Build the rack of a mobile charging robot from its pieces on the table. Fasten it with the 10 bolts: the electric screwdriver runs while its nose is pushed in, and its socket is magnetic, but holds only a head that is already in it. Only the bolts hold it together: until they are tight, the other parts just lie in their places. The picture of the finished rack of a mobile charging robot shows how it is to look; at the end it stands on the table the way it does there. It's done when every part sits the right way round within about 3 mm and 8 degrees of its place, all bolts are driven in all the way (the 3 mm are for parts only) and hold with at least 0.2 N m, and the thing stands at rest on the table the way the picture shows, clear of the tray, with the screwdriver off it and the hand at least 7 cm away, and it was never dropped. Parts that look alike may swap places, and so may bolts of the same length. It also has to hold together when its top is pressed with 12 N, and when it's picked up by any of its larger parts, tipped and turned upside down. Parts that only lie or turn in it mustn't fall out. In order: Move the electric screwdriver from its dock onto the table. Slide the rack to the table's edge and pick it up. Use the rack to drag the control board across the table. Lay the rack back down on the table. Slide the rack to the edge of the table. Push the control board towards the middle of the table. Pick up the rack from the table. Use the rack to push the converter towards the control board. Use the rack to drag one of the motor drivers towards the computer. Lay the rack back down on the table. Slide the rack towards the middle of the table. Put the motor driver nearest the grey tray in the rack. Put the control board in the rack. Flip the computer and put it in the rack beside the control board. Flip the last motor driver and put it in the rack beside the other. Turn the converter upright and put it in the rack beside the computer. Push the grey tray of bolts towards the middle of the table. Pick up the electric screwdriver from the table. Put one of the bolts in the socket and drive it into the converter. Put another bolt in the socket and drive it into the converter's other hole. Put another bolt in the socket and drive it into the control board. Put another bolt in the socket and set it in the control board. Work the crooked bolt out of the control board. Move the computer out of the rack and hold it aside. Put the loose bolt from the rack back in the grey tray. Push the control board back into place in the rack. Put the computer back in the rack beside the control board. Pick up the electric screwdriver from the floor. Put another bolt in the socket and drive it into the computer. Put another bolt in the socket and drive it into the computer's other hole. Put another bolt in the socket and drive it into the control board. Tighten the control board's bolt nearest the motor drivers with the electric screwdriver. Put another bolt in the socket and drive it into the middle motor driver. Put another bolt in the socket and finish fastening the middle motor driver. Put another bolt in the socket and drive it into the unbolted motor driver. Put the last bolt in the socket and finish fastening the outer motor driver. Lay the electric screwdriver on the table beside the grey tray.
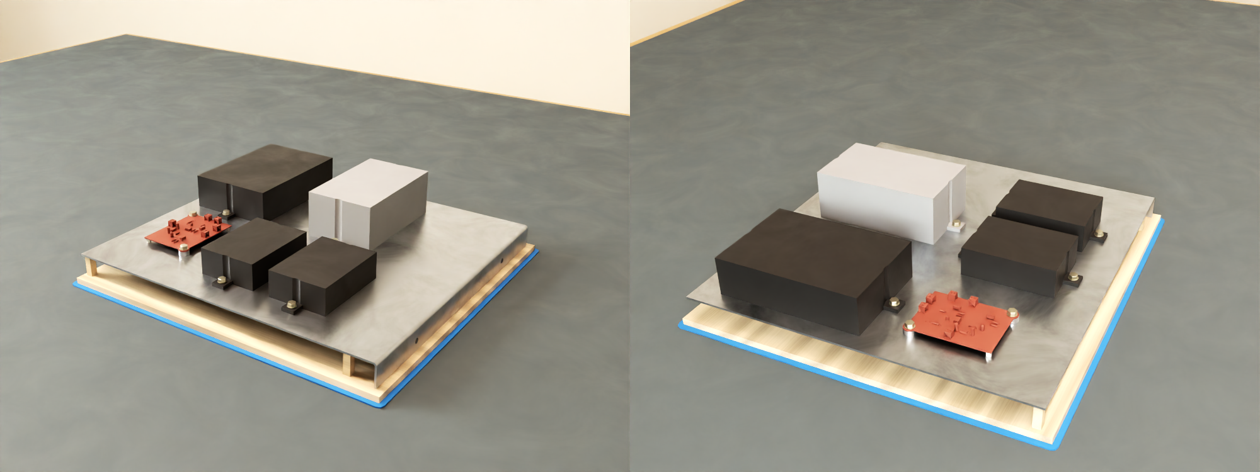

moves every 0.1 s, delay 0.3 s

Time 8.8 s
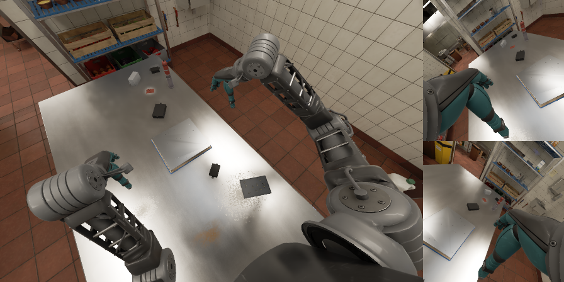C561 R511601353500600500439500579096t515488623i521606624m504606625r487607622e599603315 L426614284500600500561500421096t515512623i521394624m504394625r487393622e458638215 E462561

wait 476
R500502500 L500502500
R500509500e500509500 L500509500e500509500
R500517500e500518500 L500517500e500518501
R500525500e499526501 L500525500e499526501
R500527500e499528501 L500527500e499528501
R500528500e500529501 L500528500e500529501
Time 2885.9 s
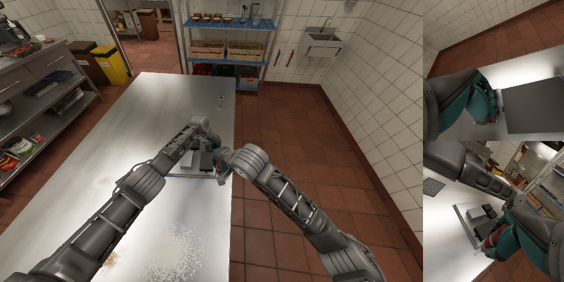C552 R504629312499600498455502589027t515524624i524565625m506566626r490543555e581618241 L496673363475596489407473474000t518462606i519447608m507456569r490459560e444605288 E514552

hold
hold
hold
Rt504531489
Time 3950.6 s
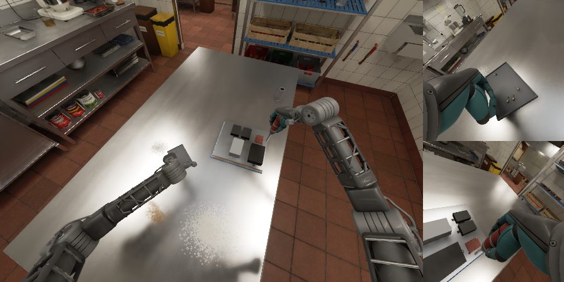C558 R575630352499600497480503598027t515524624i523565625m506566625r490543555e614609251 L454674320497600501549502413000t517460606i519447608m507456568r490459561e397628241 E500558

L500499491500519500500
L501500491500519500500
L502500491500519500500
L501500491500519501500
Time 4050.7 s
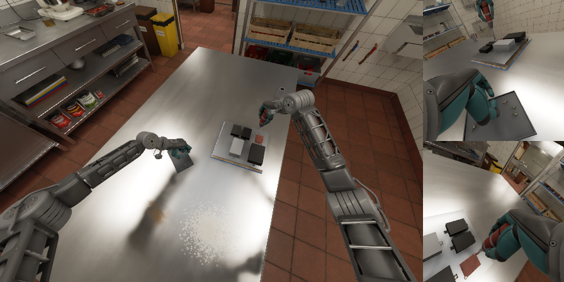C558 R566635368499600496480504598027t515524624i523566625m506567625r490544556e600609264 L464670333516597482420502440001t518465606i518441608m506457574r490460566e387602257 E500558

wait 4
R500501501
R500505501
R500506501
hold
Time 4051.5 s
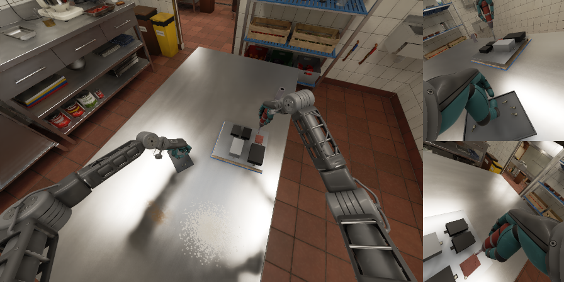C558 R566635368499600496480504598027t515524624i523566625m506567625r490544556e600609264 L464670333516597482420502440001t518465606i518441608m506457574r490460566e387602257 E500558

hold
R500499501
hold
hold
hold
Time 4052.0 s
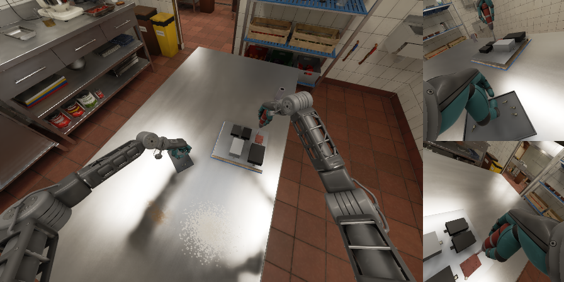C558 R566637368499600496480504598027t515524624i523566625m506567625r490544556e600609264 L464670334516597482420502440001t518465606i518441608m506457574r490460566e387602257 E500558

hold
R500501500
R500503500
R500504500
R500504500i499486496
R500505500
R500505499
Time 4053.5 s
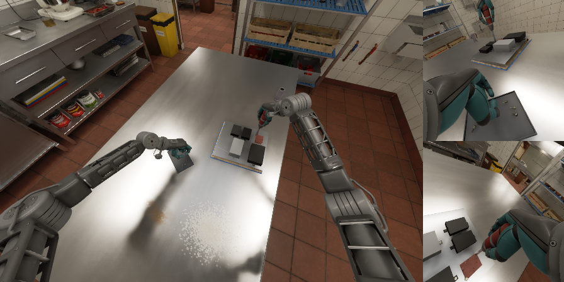C558 R566639368499600496480504598027t514524624i524565625m506566625r490544556e599610263 L464670334516597482420502440001t518465606i518441608m506457574r490460566e387602257 E500558

hold
R500506499m500485494
hold
R500506499
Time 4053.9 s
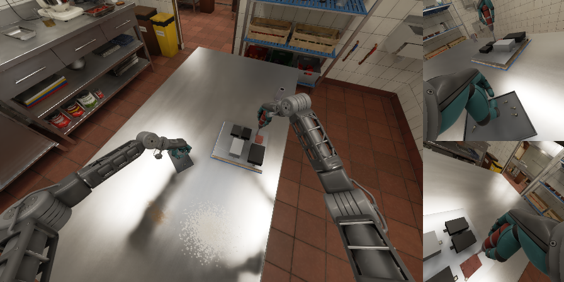C558 R566639368499600496480504598027t515524624i524565625m506566625r490544556e599610263 L464670334516597482420502440001t518465606i518441608m506457574r490460566e387602257 E500558

R500506499t504531489
hold
R500506498
hold
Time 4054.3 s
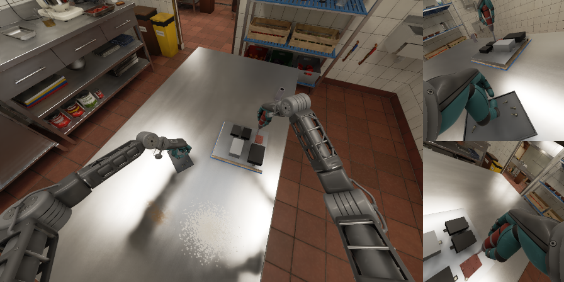C558 R566639369499600496480504598027t515524624i524565625m507567625r490544556e599610263 L464670334516597482420502440001t518465606i518441608m506457574r490460566e387602257 E500558

R501507499t509531490i497488496
Rt512531489i497490496m498483493
R501506499t509532489m498484493
Ri497487496m499485494
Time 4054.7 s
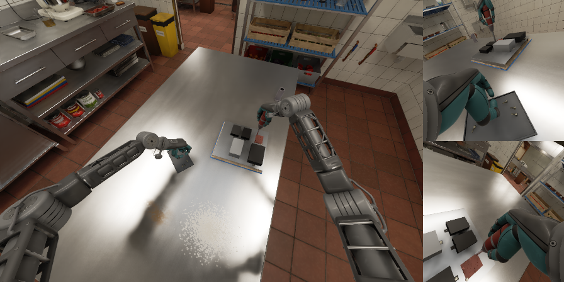C558 R565640368499600496479504598026t508524624i525563625m508567625r490544556e599610263 L464670334516597482420502440001t518465606i518441608m506457574r490460566e387602257 E500558

R499507498t504531489m500486494
hold
Rt503531489i498486495
hold
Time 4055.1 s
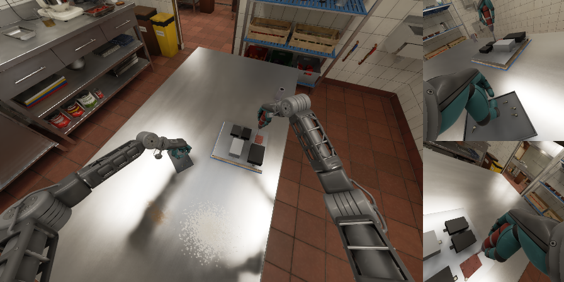C558 R566640369499600496480504598027t517523624i524565625m505566625r490544556e599610263 L464670334516597482420502440001t518465606i518441608m506457574r490460566e387602257 E500558

hold
hold
hold
hold
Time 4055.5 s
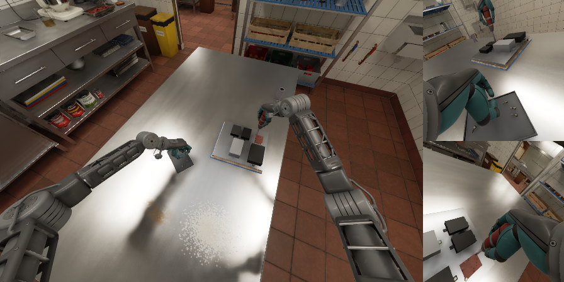C558 R566640369499600496480504598027t517523624i523565625m506566625r490544556e599611263 L464670334516597482420502440001t518465606i518441608m506457574r490460566e387602257 E500558

Rt502531490
hold
hold
R500507498
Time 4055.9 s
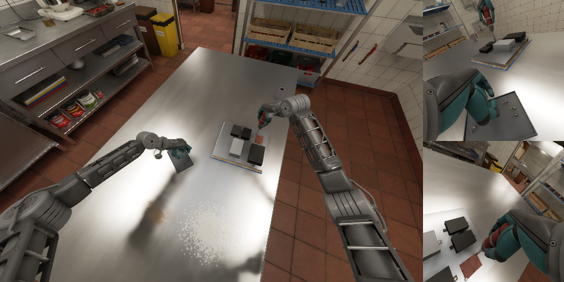C558 R566640369499600496480504598027t517523624i523565625m506566625r490544556e599611263 L464670334516597482420502440001t518465606i518441608m506457574r490460566e387602257 E500558

Re482517497
hold
hold
R500505498i499487496
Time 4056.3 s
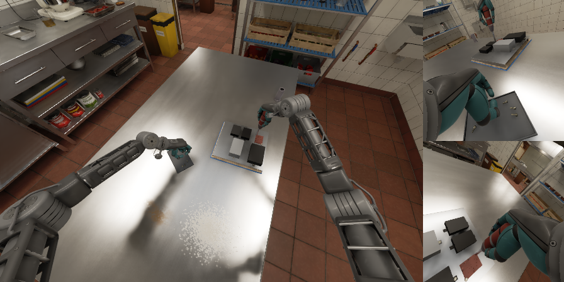C558 R566640369499600496480504598027t516523624i523565625m506566625r490544556e599611263 L464670334516597482420502440001t518465606i518441608m506457574r490460566e387602257 E500558

R500501498
R500498498t502531489i498487496
R500496499
R500494499
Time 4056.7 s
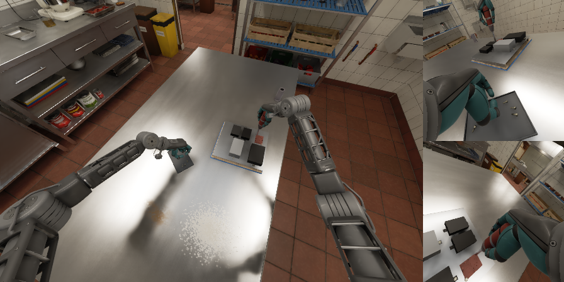C558 R566640368499600496480504598027t516523624i524565625m506566625r490544556e595614263 L464670334516597482420502440001t518465606i518441608m506457574r490460566e387603257 E500558

R500490500
R500484501
R500480501
R500478501
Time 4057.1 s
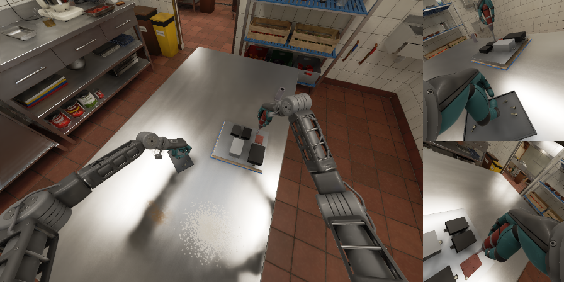C558 R566639368499600496480504598027t515524624i524565625m506567625r490544556e595614263 L464670333516597482420502440001t518465606i518441608m506457574r490460566e387603257 E500558

R500477500
R500481500
R500489500
hold
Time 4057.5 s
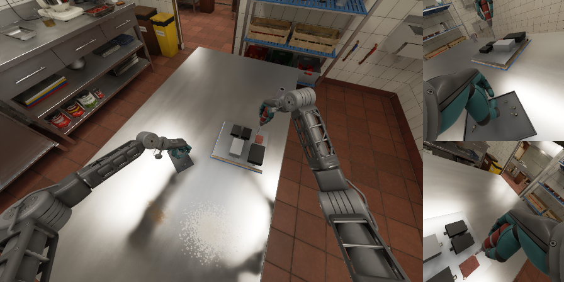C558 R566632368499600496480504598027t515524624i524565625m506566625r490544556e595612265 L464670333516597482420502440001t518465606i518441608m506457574r490460566e387602257 E500558

hold
hold
hold
hold
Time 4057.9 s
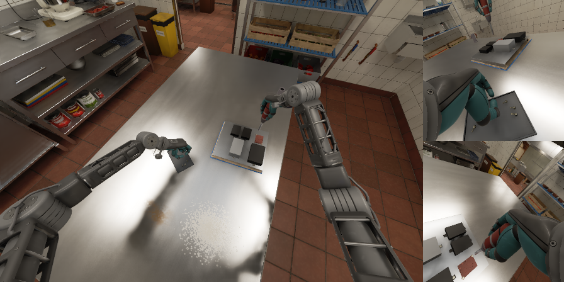C558 R566627368499600496480504598027t515524624i524565625m506566625r490544556e595610266 L464670333516597482420502440001t518465606i518441608m506457574r490460566e387602257 E500558

hold
hold
hold
hold
hold
hold
hold
hold
hold
hold
hold
hold
hold
hold
hold
hold
hold
Rt503531489
hold
hold
hold
hold
hold
Ri498486495
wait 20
Rt504531489
hold
hold
Rt503531489
hold
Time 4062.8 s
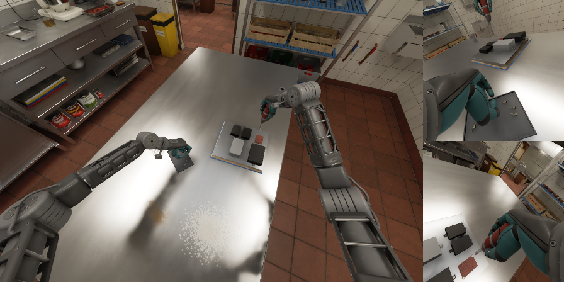C558 R566627368499600496480504598027t516524624i524565625m506566625r490544556e595610266 L464670333516597482420502440001t518465606i518441608m506457574r490460566e387602257 E500558

hold
Rt502531489
hold
hold
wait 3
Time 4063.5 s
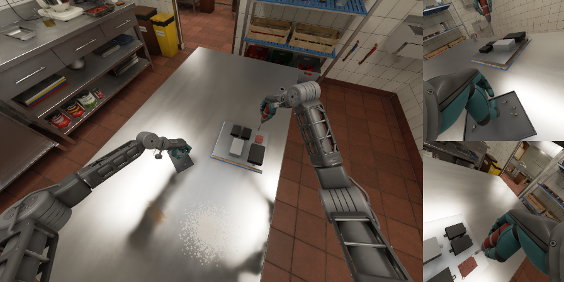C558 R566627368499600496480504598027t516524624i524565625m506566625r490544556e595610266 L464670333516597482420502440001t518465606i518441608m506457574r490460566e387602257 E500558

hold
hold
hold
hold
hold
hold
hold
hold
hold
hold
hold
hold
hold
hold
hold
hold
hold
hold
hold
hold
hold
Rt502531489
hold
hold
hold
hold
hold
hold
hold
hold
hold
hold
hold
hold
hold
hold
hold
hold
hold
hold
hold
hold
Rt502531489
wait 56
L500500500500501500500
L501501499500504500500
L502503499500508500500
L503505498500512500500
L504506497500515500500
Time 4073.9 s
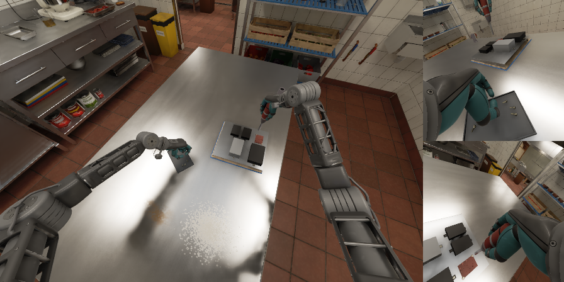C558 R566627368499600496480504598027t516524624i524565625m506566625r490544556e595610266 L464670333516597482420502440001t518465606i518441608m506457574r490460566e387603257 E500558

L504506496500516500500
L504506496500517500500
L504506497500517500500
L504506497500516500500
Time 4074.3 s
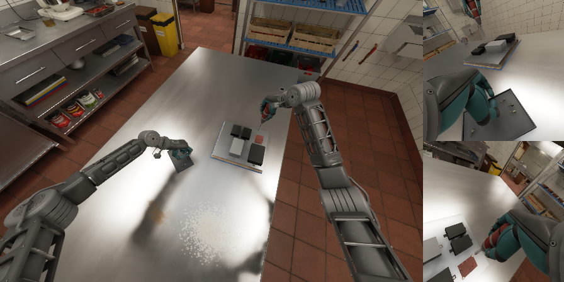C558 R566627368499600496480504598027t516524624i524565625m506566625r490544556e595610266 L465672332513597480412502453001t518465606i518441608m506457574r490460566e391604259 E500558

L503506498500513500500
L502506498500509500500
L501508499
L501509500
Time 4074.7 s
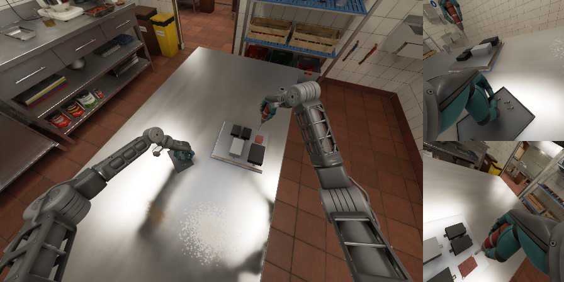C558 R566627368499600496480504598027t516524624i524565625m506566625r490544556e595610266 L466674331508597478403502476001t518465606i518441608m506457574r490460566e397606263 E500558

L500507501
hold
hold
hold
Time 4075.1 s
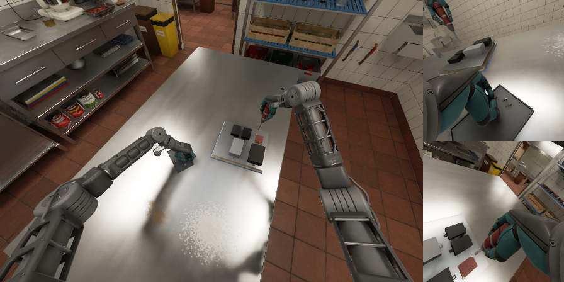C558 R566627368499600496480504598027t516524624i524565625m506566625r490544556e595610266 L466678330506597477401502483001t518465606i519441608m506457574r490460566e400608264 E500558

hold
Li499498501
hold
Lt500496500i500504501
L500500500e499496502
L500499500t500496500
Lt500497500i501505500
Lt500497500
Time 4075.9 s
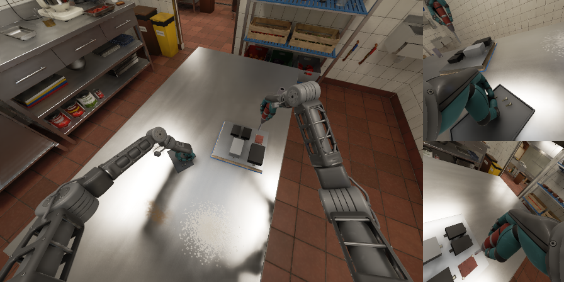C558 R566627368499600496480504598027t516524624i524565625m506566625r490544556e595610266 L467678330507597477401503483000t518463606i519443608m506457574r490460566e401608264 E500558

Lt500497500
Lt500499499i500502499
Lt500496497i500505497m500500498r500500498
Lm500500497r500500497
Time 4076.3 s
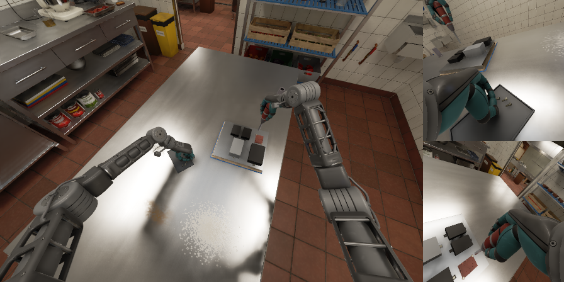C558 R566627368499600496480504598027t516524624i524565625m506566625r490544556e595610266 L467678330506597477401502483000t518460607i519448608m506457574r490460566e400607265 E500558

Lt501495497i501505497m500500497r500500497
L500498500i501506496m500500497r500500497
L500496500t501494497m500500497r500500497
L500493500m500500497r500500497
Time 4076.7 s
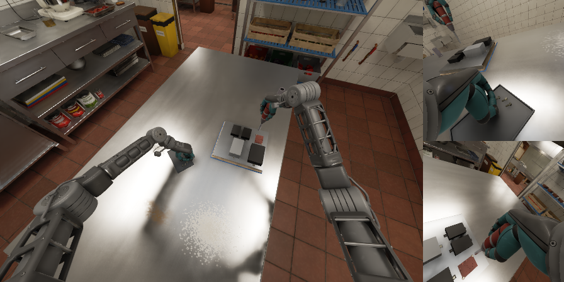C558 R566627368499600496480504598027t516524624i524565625m506566625r490544556e595610266 L467678330506597477401502483000t517460606i519448608m506456572r490460564e400607265 E500558

L500490501m500500497r500500497
Rm500486495 L500490501m500500497r500499497
L500494500m500500497
Lm500500497r500499498
